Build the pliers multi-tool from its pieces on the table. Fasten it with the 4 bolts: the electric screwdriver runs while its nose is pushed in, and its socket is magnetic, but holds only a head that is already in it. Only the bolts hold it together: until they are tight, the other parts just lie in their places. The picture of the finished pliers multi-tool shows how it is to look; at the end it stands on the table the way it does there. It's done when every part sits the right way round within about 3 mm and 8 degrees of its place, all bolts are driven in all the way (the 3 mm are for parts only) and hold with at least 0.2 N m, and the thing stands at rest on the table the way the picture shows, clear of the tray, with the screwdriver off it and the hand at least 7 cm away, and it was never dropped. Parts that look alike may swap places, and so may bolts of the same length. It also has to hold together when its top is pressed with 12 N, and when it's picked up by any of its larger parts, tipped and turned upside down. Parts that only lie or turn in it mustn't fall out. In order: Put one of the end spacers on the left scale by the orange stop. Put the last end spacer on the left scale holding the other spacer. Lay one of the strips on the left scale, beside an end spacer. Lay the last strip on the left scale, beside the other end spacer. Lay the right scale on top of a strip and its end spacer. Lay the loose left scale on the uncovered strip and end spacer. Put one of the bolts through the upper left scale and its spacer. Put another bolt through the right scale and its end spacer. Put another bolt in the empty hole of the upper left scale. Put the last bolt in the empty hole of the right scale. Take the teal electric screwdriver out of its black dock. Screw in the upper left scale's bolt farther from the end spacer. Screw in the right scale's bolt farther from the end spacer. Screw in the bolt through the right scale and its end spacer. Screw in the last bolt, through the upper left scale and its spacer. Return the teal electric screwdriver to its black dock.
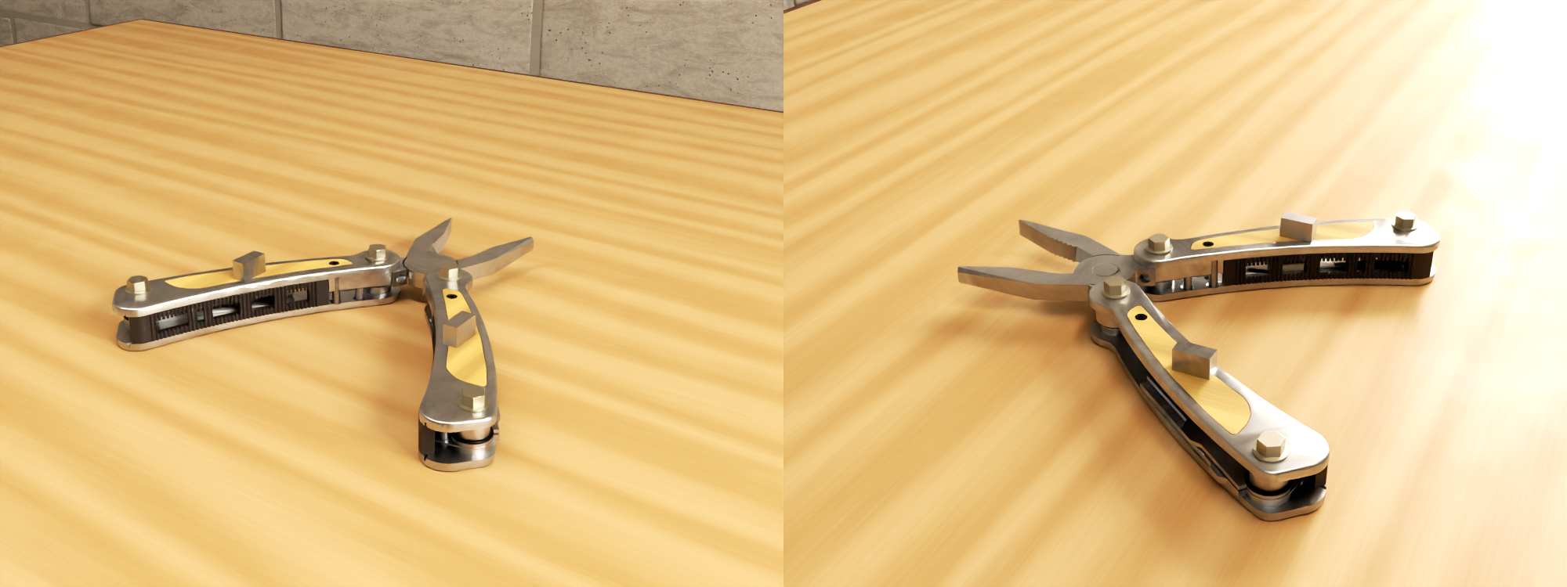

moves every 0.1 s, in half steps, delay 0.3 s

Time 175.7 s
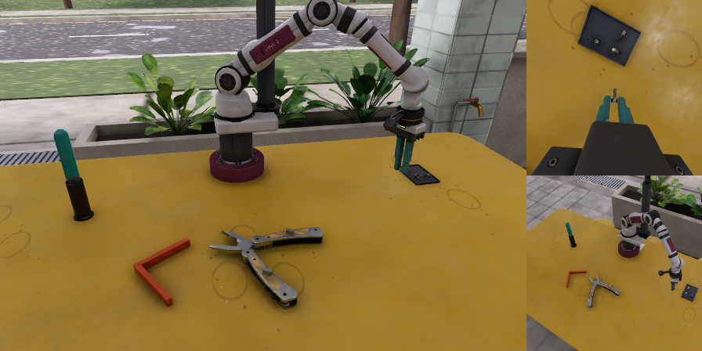C529 R592622477500600502553501415013

R416500420482504527500
R416502418482504527500
R418504417482504527500
R421506413482504527500
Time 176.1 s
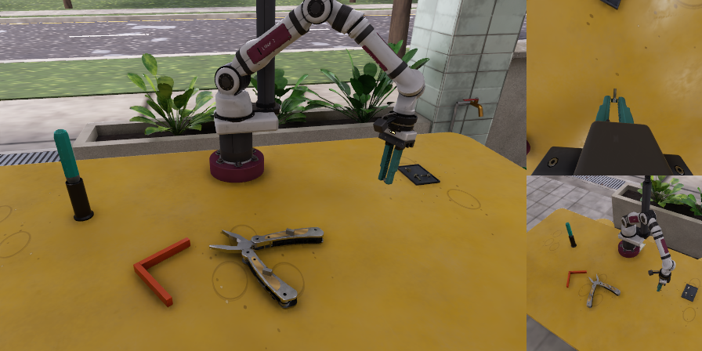C529 R575622460484598491550501414013

R426504412480504529500
R428500410480504529500
R432498411480504527500
R434498412480504527500
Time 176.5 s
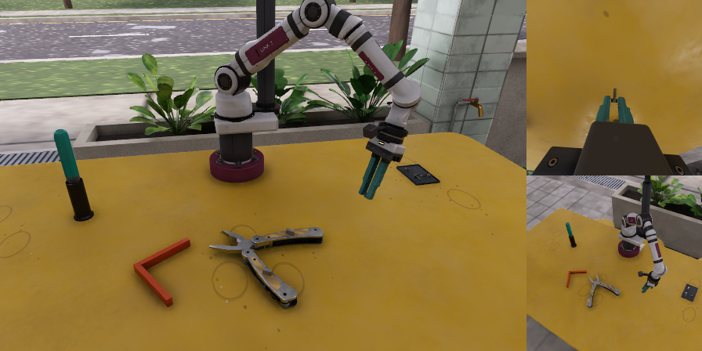C529 R559623443466592481548500412013

R434498412481504525500
R434500410483504525500
R434502410483504525500
R436502410483502523500
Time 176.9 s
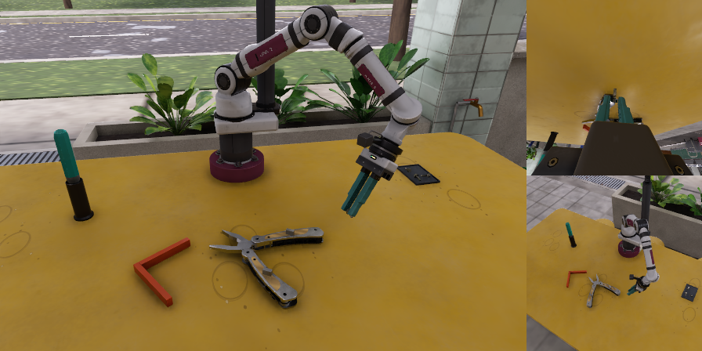C529 R544622424449581472545497411013

R440498413484502521500
R442498413486502522500
R442500411486502520500
R436500410486502520500
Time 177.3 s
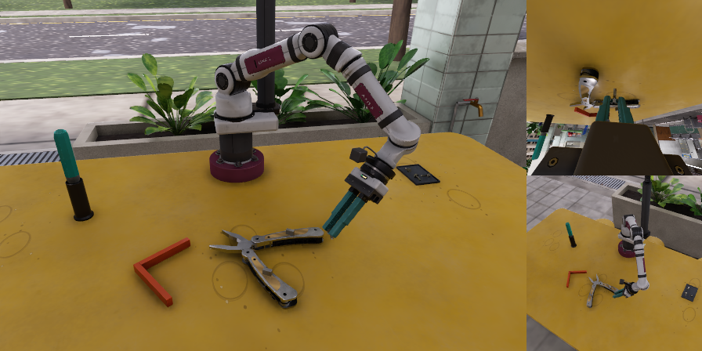C529 R531622406436569466543495410013

R432498411486502518500
R435496418487500516500
R443498428489500514500
R457500447491500513500
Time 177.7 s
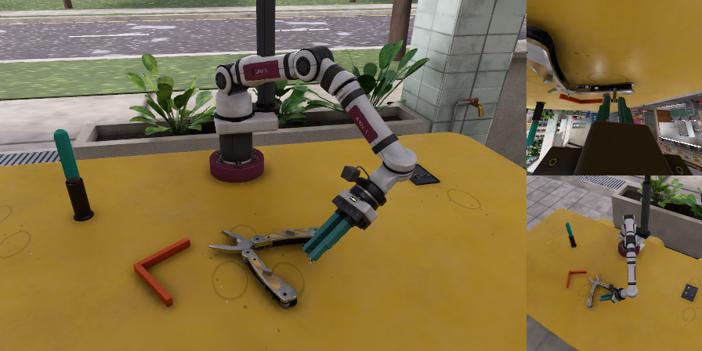C529 R518622388426557463541494409013

R470502464494500509500
R484502478
R494502491498500502500
hold
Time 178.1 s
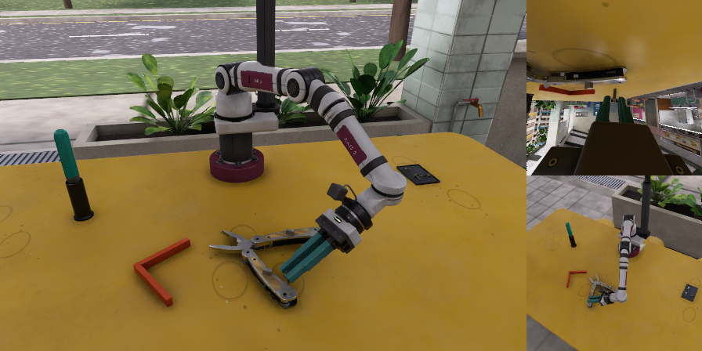C529 R508622376422548461541492409013

hold
hold
hold
hold
hold
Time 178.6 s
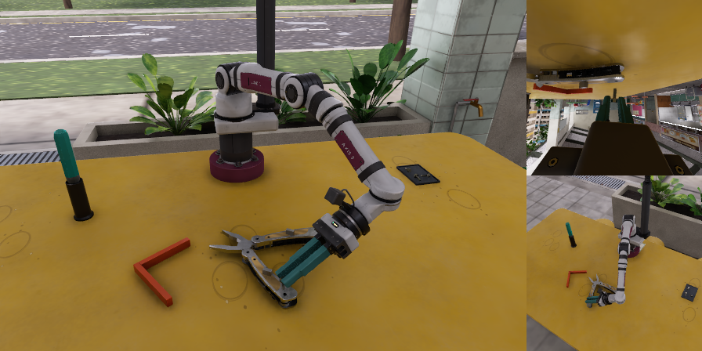C529 R507622375421548460541491409013

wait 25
R500502500
R500506498502500500500
R500510498506500503500
R500512498507500504500
R502510498506500503500
R502508498506498503500
R502508498
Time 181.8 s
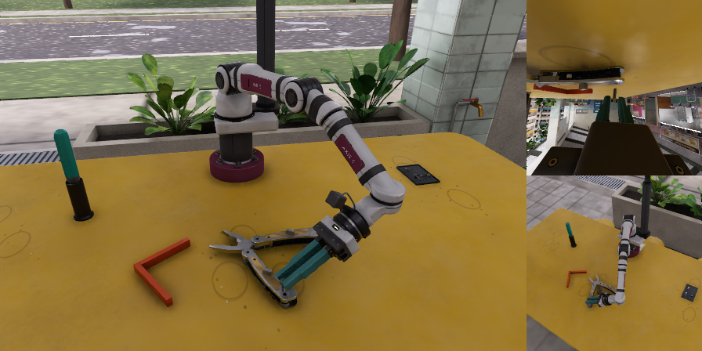C529 R508624375421548462540495409013

R500506498
R500504498
hold
hold
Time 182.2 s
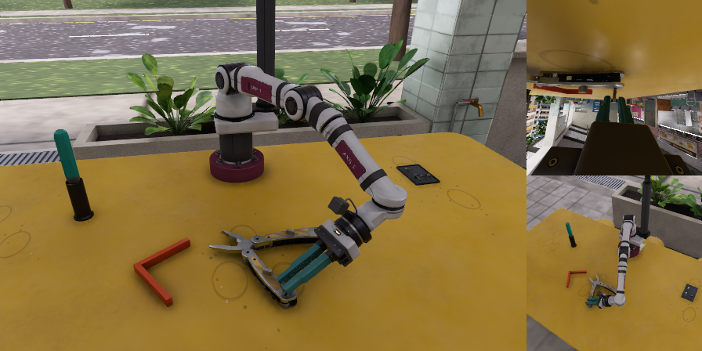C529 R508626374420547463541498409013

R502502498
hold
R502502502
hold
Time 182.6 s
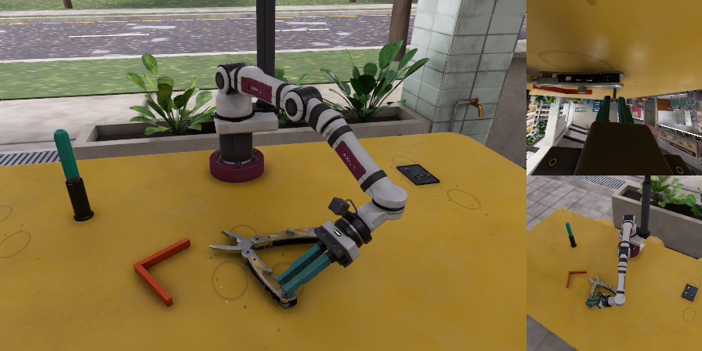C529 R508626374420547463541498409013

R498504502
R496502497
hold
R498500498
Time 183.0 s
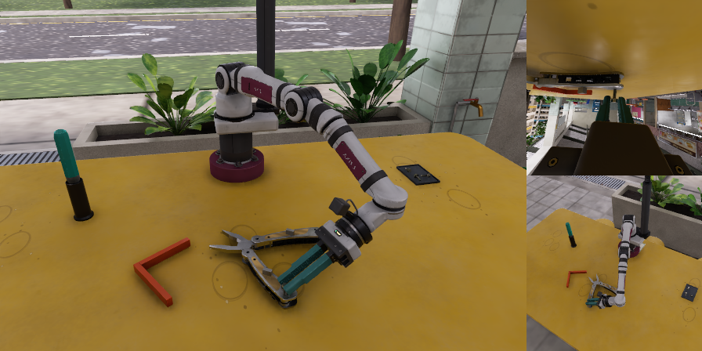C529 R508626374420548462541498409013

R500500498
R500502500
R500502500
hold
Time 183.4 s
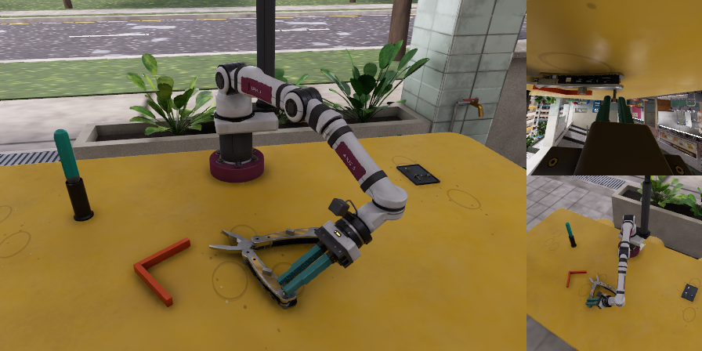C529 R508626374420548463541498409013

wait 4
R500502500
R500506500
R500508500
R500508500
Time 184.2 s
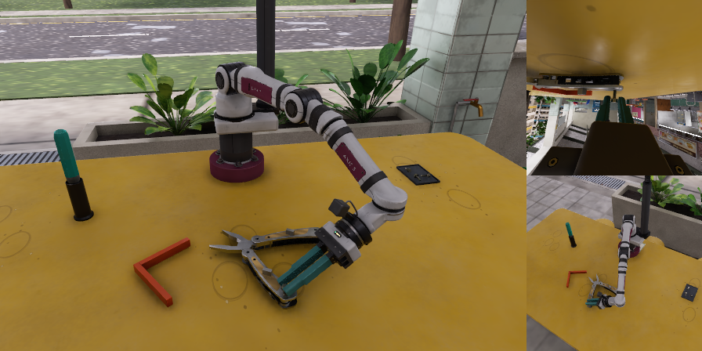C529 R508627374420548463541498409013

R498508500
R498508500
R500506500
R500504500
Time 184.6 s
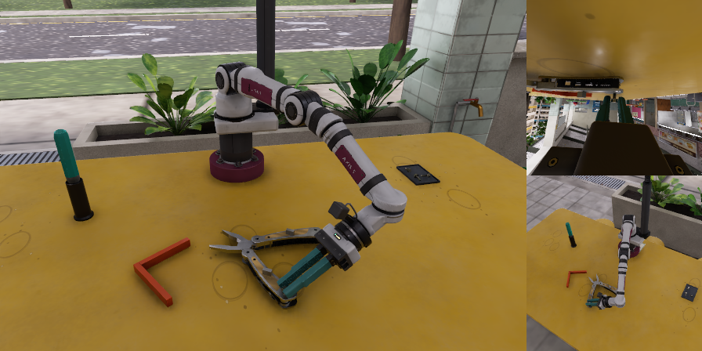C529 R508628374420548463541498409013

hold
hold
hold
R498502500500502500515
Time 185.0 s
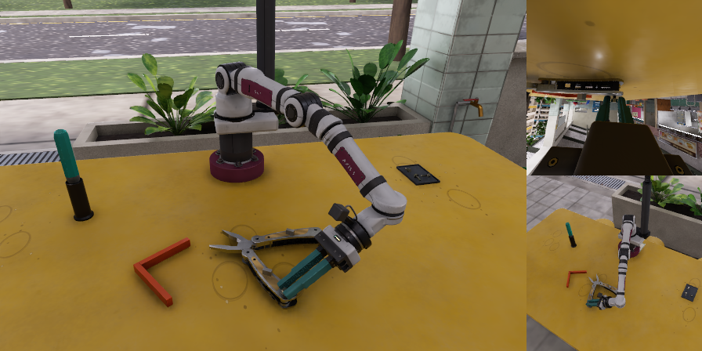C529 R508629374420547463541498409013

R498502500500502500508
R498502500500500500500
hold
hold
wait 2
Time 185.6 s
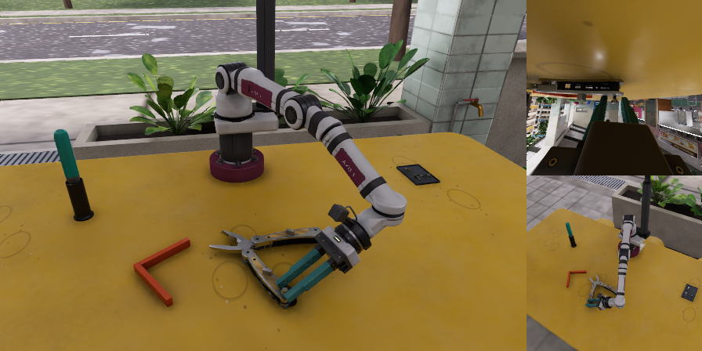C529 R508629374420547463541498409021

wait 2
R500492500
R502480498
R502474500
R500474502
R500482502
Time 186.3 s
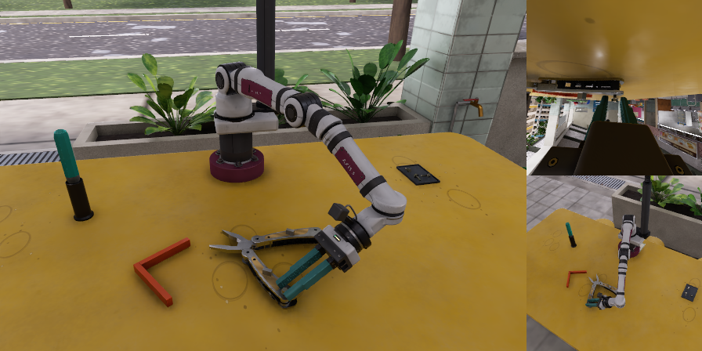C529 R508627374420547463541498409021

hold
hold
hold
hold
